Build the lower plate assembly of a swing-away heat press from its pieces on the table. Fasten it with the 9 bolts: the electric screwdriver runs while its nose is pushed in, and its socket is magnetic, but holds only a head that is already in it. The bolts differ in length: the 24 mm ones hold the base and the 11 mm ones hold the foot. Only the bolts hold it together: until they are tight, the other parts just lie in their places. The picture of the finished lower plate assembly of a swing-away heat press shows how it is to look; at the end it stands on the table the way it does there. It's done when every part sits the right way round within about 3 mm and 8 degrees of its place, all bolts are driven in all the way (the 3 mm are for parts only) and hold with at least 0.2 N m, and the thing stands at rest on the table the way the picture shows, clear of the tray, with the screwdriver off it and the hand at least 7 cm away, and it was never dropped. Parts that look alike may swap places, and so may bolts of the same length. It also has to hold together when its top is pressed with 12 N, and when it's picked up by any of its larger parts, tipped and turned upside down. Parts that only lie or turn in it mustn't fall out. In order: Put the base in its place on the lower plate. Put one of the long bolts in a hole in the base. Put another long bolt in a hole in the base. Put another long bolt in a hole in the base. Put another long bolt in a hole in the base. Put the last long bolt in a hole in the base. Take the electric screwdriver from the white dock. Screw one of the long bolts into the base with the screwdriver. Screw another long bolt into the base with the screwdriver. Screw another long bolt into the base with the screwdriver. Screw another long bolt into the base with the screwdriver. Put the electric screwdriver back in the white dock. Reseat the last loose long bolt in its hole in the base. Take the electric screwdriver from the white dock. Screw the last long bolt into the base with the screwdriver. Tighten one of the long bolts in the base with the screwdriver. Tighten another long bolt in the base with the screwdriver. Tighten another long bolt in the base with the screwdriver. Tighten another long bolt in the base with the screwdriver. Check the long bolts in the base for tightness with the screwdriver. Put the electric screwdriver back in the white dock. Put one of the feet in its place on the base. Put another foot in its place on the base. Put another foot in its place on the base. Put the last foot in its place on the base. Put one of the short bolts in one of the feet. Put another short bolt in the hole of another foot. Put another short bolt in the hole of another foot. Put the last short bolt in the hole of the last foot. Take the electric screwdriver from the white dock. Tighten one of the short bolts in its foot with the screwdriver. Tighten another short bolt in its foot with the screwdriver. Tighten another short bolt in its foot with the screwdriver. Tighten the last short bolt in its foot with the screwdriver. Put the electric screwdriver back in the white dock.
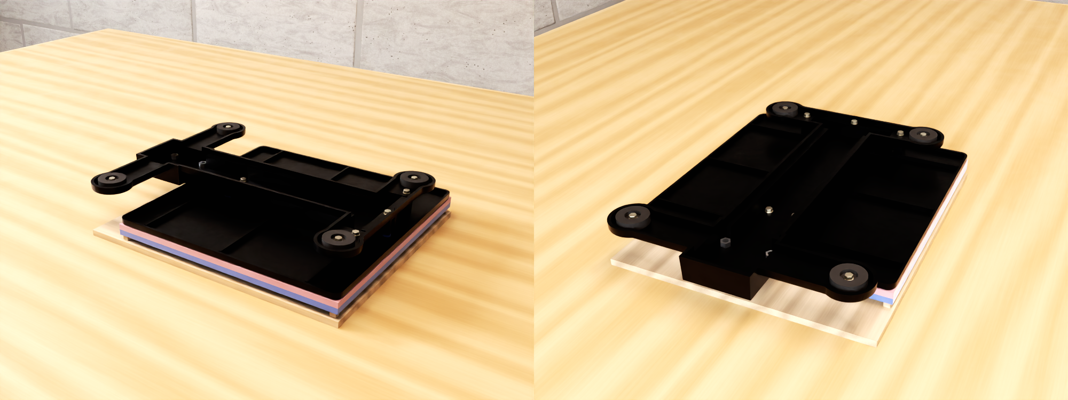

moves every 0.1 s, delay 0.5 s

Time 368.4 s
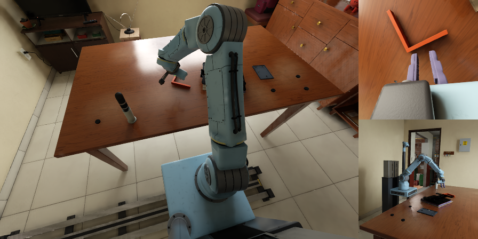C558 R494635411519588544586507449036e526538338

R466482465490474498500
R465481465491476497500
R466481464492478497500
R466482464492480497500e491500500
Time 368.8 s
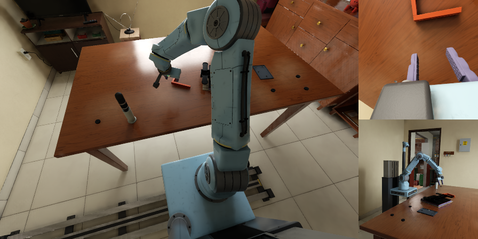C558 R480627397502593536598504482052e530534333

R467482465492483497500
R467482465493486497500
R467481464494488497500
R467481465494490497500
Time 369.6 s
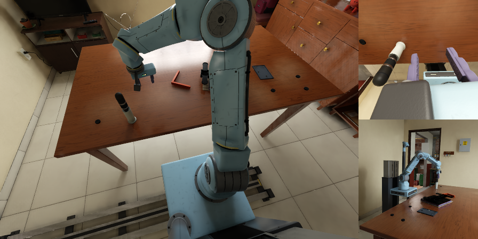C558 R449610364496599509590500544052e522533330

R490502489
R497505497499499500500
R499503500
hold
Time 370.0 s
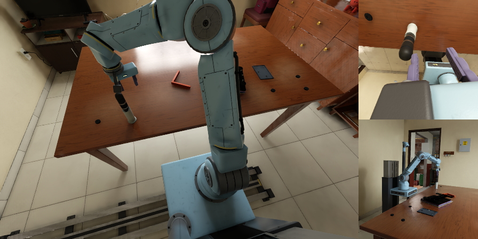C558 R437603352499600502585500552052e512534328

hold
hold
hold
hold
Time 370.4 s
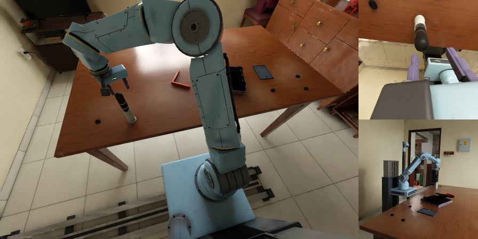C558 R433603347501600500583500555052e510535329

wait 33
R499500500
R497504500
R495508500
R495514500
R495518499
R497521499
R499523500e497509509
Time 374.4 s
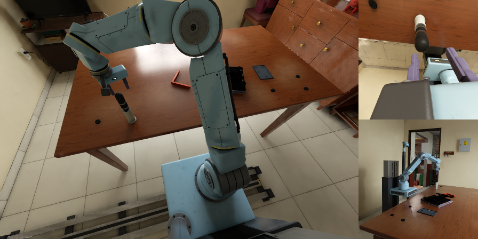C558 R432603348500600500583500555052e509535329

R500523501
R500523501
R500518500
R500513500
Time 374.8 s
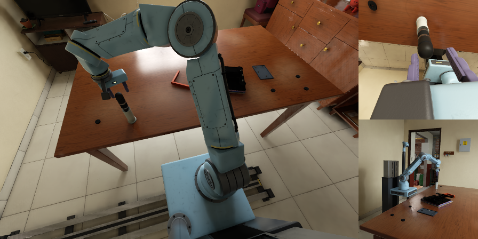C558 R430611347501600500583500555052e507538331

R500508499
R499504500
R500501500
hold
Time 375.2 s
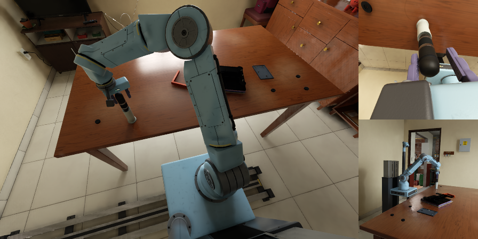C558 R430620348500600500583500555052e505541335

hold
hold
hold
hold
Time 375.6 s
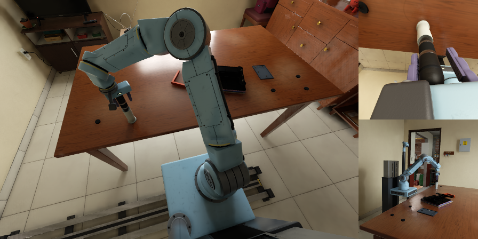C558 R430622348500600500583500555052e505542335

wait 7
R500500500500500500460
R500500500500500500460
R500500500500500500460
R500500500500500500461
hold
hold
hold
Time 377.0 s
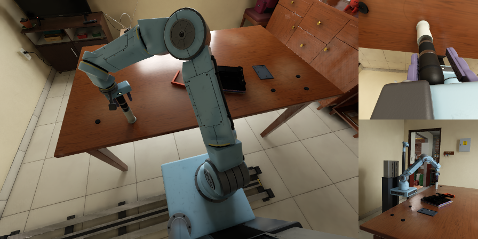C558 R430622348501600500583500555039e505542335

hold
hold
hold
hold
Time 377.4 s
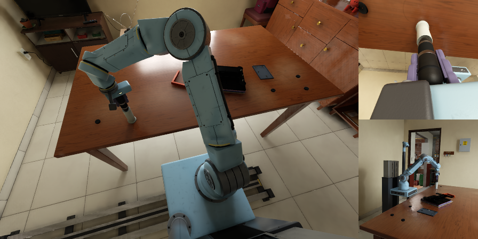C558 R430622348501600500583499555033e505542335

R499500499500500501500
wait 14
R499496499
R499489499
R499479500
R500469501e505492493
R501465500
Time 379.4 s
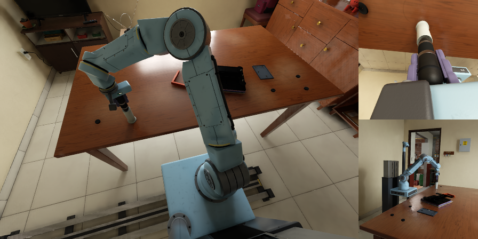C558 R430622348501600500584499555033e505542335

R501464500
R500465500
R500464501500500499500
R508467505500501499500
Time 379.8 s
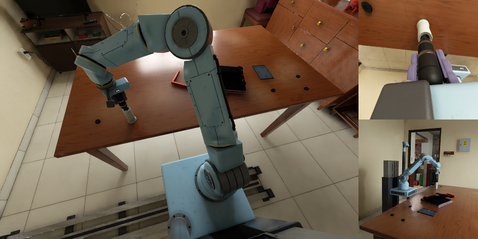C558 R430614347500600500583500555033e507539333

R518474511501502500500
R530485519500503500500e524491497
R538498524500504500500
R544506528500505500500
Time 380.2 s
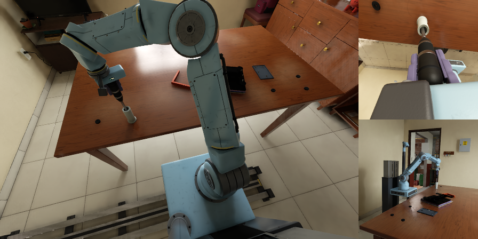C558 R430597348501600500584500555033e508535328

R545507527500505500500
R544507528500505499500e528496501
R544508529500505499500
R545508529500504500500
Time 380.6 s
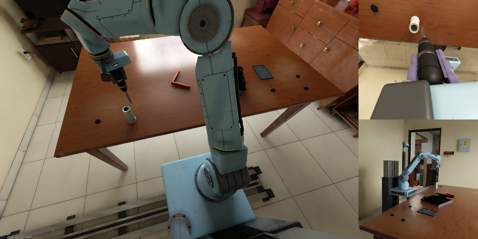C558 R442592355500600500586500551033e517531325

R545507526501504500500
R545507526501505500500e524500501
R544507526500505499500
R545508528499505499500
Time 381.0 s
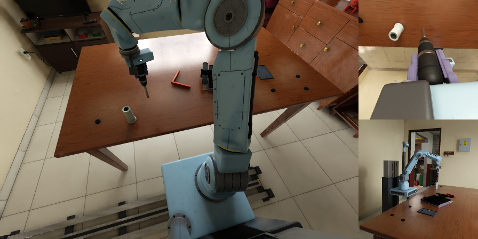C558 R461596367500600500589500545033e529529326

R545507527500505500500
R545507528500505500500
R544507527500505500500
R543507527500505500500e520508508
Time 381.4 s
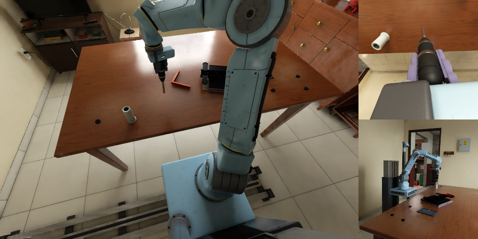C558 R481600379500600500592500539033e540529326

R544507527501505500500
R543507528501505500500
R538505524500504500500
R529504518500503499500
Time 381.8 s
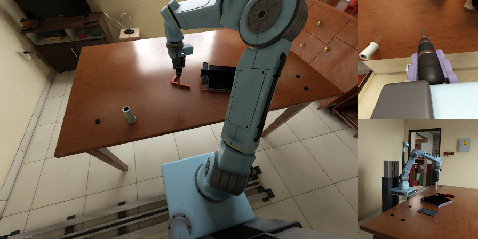C558 R500603390500600499595500532033e548531328

R519502512
R509501506500501500500
hold
R500499500
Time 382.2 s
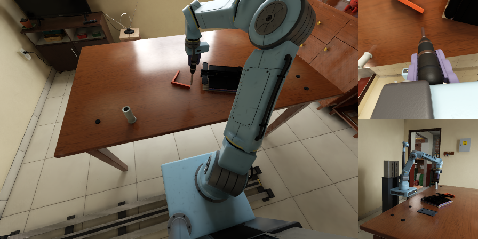C558 R518606402499600500597501525033e555535332

hold
R500499500
hold
hold
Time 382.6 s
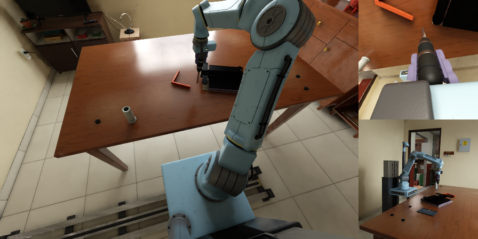C558 R524608405500600500597501523033e557537333

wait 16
R501499501
R505498503e504503502
R511496508
R519493515
R525491522
R531489527
R534488529
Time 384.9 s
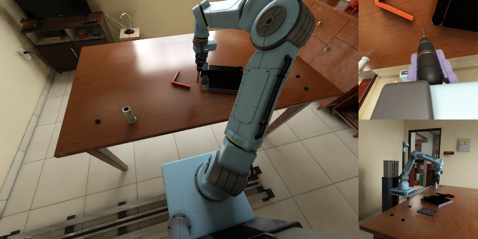C558 R524607406500600500597500523033e558537334

R535488529
R535488530500500499500
R536488530
R534492528
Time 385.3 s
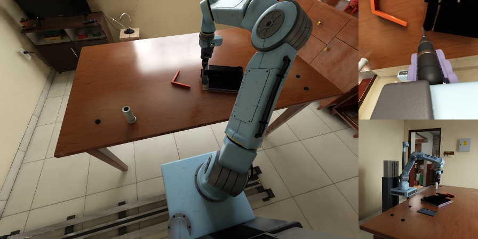C558 R535604415500600500597501523033e560541338

R528503523
R520514518
R510522509
R503523503e511506501
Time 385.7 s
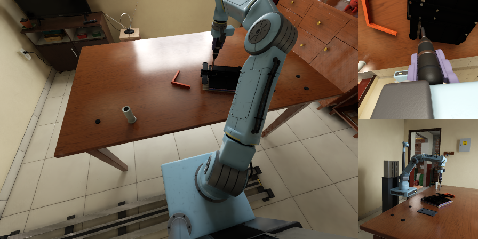C558 R550598427500600499597500523033e560550347

R500518500
R500511500
R499505499
hold
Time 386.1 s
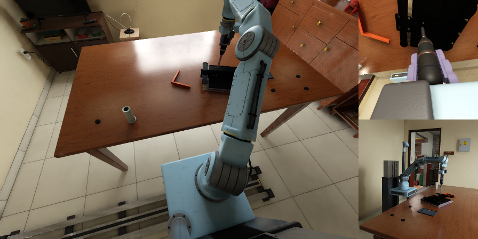C558 R559604435500600499597500523033e561560354

R500500500
hold
hold
hold
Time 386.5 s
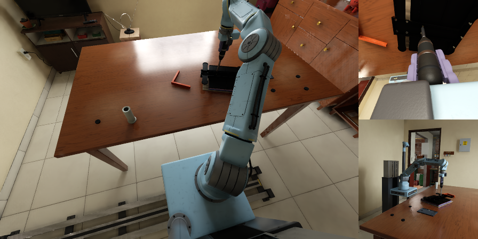C558 R559610435500600500597500523033e564561354

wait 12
R500501500
R500503500
R500505500
R500504500
R500503500
hold
hold
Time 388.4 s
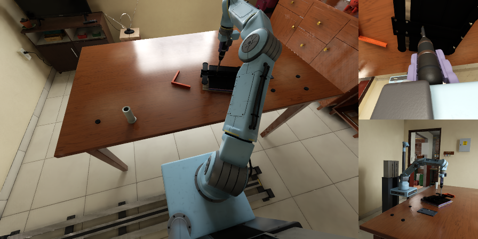C558 R559611435500600500597500523033e564561354

hold
hold
hold
hold
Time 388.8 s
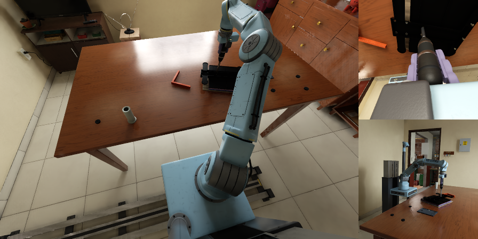C558 R559613435500600500597500523033e564561354

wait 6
R500500500
R501502500
R501505500
R500506500
R500506500
R500506500
hold
R500505500
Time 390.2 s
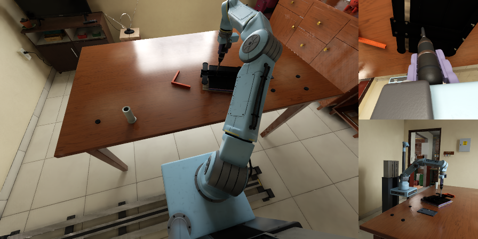C558 R559614435500600500597500523033e565562354

hold
R500505500
hold
R500505500
